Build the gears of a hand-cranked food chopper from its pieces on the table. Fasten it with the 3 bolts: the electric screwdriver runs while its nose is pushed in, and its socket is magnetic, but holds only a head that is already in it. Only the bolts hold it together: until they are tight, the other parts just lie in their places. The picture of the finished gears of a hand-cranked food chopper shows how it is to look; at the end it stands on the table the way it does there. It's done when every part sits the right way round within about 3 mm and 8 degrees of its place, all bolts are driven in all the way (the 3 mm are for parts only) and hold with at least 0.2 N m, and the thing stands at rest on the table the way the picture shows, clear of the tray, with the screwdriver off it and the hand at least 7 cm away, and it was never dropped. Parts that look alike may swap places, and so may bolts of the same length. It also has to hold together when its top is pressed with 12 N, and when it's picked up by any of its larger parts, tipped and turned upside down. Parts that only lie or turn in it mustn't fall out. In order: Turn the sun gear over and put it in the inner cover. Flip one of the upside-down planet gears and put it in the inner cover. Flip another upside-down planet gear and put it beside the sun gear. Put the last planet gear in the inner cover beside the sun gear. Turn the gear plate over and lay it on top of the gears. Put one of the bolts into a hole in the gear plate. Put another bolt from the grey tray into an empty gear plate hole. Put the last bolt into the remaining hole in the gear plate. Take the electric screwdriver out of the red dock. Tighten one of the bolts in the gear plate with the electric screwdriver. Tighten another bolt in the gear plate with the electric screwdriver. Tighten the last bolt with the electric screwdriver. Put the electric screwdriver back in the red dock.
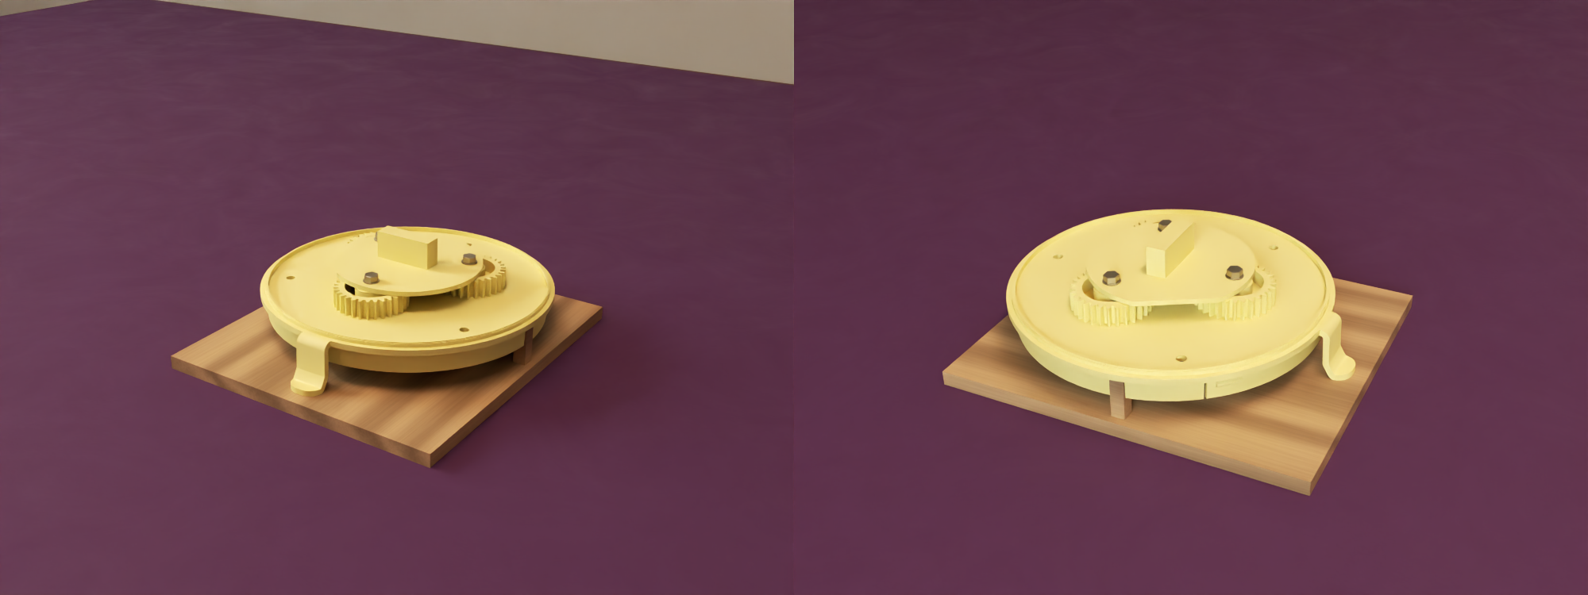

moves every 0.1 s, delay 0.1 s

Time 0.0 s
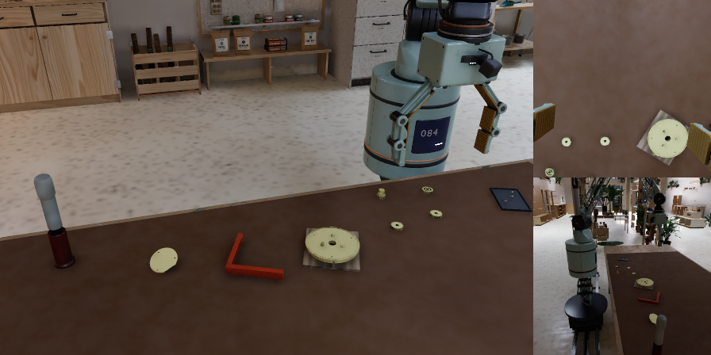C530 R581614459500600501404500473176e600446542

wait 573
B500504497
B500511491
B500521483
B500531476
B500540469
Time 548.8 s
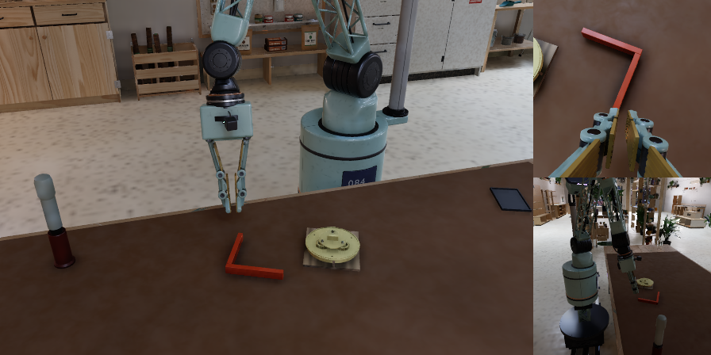C530 R467662496504596473400503495012e500476557

hold
hold
hold
hold
hold
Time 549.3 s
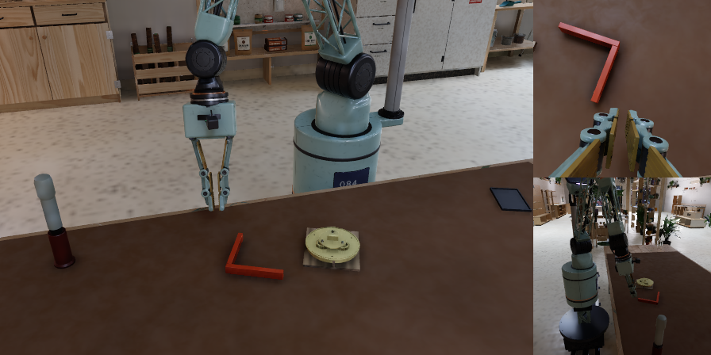C530 R463662497503596473400502497012e499476557

hold
hold
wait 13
R500499500
R500498500
R499493500
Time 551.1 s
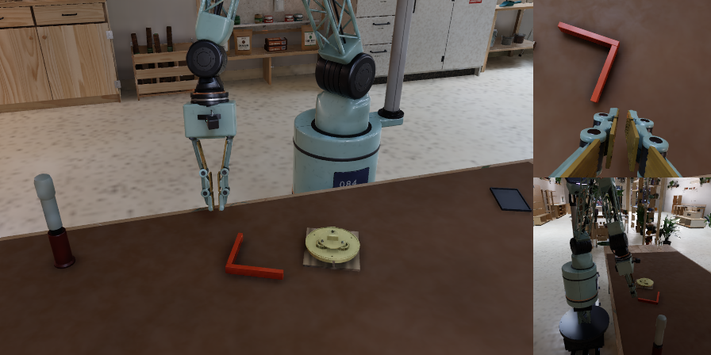C530 R463662497503596473400502497012e499475558

R497487499500500500540
R492481497500499500540
R485478495499497499540
R474477491499495499530
R464478489499494499500
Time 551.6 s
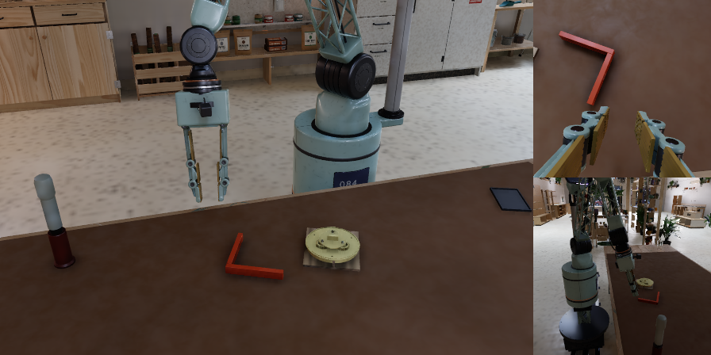C530 R456652494504596472400502493055e501472563

R458480487499493499500
R456481487499492499500
R456481486500492500500
R457481486501491501500
R457481486501491502500
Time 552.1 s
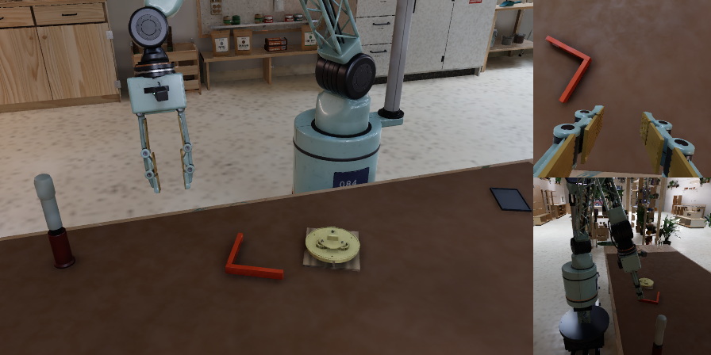C530 R434641488510596474403504478056e492477563

R457482485501491503500
R456483485502491503500
R456482485503491503500
R455482485503491504500
R456481484504490504500
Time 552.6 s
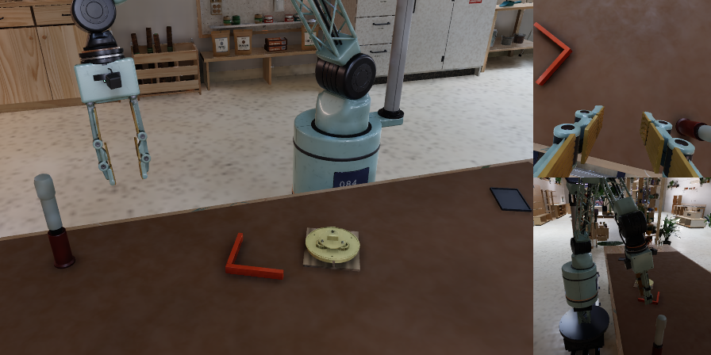C530 R411631480511598481408503462056e482484557

R457481484505491504500
R457482483505491505500
R456482483505492506500
R457482483506492506500
R460484484506493506500
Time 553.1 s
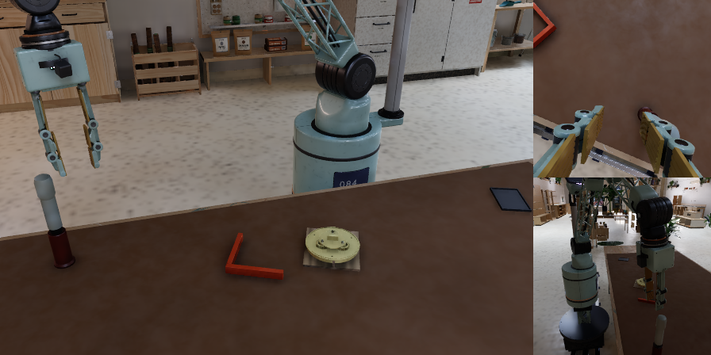C530 R389620472506600493415502447056e471495547

R464487485506494506500
R472494489504496505500
R481502491503497504500
R490507495
R496508497
